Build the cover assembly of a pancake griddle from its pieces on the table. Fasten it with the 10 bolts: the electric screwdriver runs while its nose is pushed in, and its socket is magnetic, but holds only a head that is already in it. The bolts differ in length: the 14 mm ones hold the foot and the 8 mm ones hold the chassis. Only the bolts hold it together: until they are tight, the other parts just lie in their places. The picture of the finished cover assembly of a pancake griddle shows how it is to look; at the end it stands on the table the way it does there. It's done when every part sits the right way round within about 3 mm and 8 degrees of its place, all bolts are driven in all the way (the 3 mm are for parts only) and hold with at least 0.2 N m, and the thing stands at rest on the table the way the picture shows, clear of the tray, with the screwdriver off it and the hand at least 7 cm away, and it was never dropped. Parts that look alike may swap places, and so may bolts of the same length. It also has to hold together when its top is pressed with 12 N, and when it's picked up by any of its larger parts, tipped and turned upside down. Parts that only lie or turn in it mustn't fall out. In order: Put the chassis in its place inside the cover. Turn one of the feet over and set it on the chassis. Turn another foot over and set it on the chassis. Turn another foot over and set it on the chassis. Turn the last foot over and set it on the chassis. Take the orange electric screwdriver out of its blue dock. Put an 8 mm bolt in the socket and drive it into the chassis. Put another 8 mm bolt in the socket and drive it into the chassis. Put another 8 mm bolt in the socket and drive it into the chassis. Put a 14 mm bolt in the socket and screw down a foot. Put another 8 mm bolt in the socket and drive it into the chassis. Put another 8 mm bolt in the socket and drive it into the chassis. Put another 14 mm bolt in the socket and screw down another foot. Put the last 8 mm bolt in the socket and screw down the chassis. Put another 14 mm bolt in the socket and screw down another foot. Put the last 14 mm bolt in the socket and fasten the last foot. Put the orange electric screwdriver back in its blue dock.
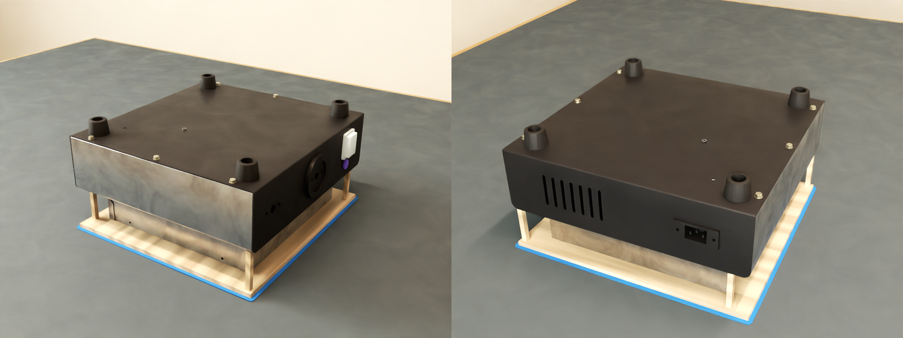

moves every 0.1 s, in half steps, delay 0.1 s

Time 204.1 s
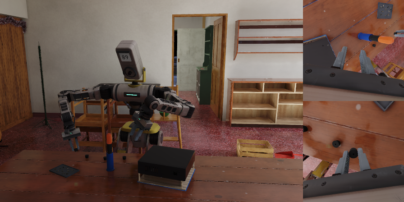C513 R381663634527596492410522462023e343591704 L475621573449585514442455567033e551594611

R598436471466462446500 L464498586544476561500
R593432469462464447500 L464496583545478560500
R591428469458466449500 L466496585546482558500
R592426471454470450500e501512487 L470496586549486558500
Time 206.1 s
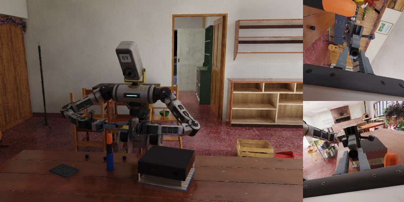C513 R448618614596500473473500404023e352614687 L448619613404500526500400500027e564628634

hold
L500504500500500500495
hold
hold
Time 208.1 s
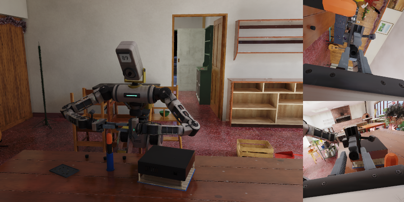C513 R448618614597500474474500403037e353614686 L448619613404500527500400500020e564628634

R492502503
R473502507
R453506512501500507504 L507500496500500497500
R436518518506500520500 L521502485496500490500
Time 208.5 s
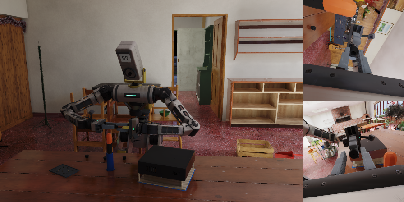C513 R446618614596500474474500404037e352614688 L448619613404500526500400500020e564628634

R431534524513500535497 L540504472493500482500
R432552525518500552500 L560510458490500470500
R436566527521500564500 L574512447487502462500
R438576528524502569500e487436510 L581514437487502459500
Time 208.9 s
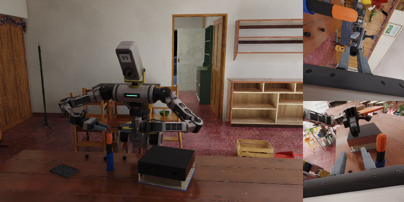C513 R432625619593525475473501404038e346603696 L456620608404514526487401505020e569621632

R435580531524502572500 L584514431486500458500
R429582531522502574500 L582516430486500458500
R425584529522504574500 L582518430486502458500
R422582529524504572500 L584518431486502458500
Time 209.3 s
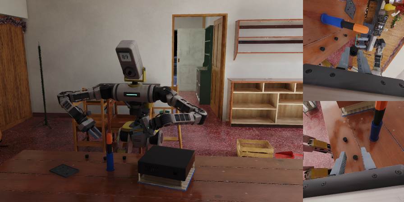C513 R418642626567572482471503404038e344592697 L474623593414545523457411515020e573608629

R421582528522504571500 L587520431486500458500
R425582527519502568500 L587520428487500456500
R438572525517502559500 L587518428487502456500
R456552521511502542500 L589518428486502458500
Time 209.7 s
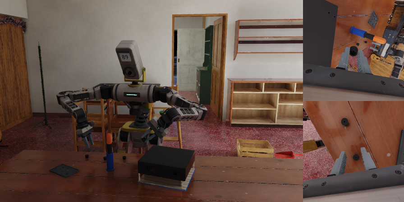C513 R403657631528596493467502406038e345591690 L490627580430568519435427522020e572601625

R474530514507502527500e507502476 L591518430486502458500
R490514507 L589514431486502458500
L587516431487502456500
R501500501 L587520431487504456500
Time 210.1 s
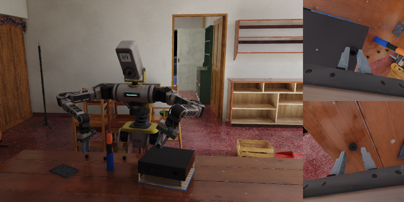C513 R394667635500600500465500406038e347592685 L512631563458590511415457529020e567595620

L585524433487504459500
L584524434486502460500
L574520444487502465500
L553516459492502475500
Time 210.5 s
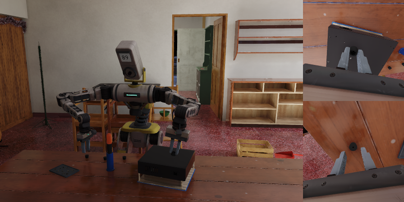C513 R395667635500600500465500406038e347592685 L528634551483598505407483532020e560591615

L528512475494502483500
L510508487
hold
hold
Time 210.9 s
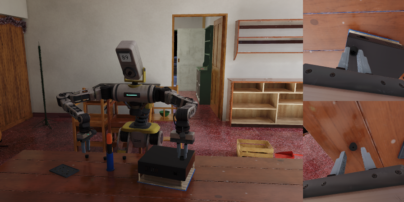C513 R395667635500600500465500406038e347593685 L538637543501600500406501534020e556589613

hold
L500500500
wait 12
R500504500 L499504501
R501512499 L499512501
R501522499 L499524501
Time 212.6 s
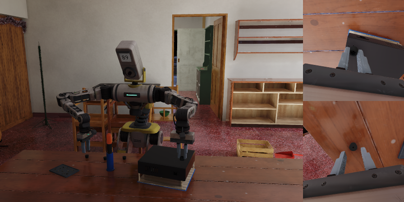C513 R395667635500600500465500406038e347593685 L538638543501600500406501534020e556590613

R501528499 L499534504
R503530500 L500534506
R501528501500500500496 L503530503
R500520500 L501522501
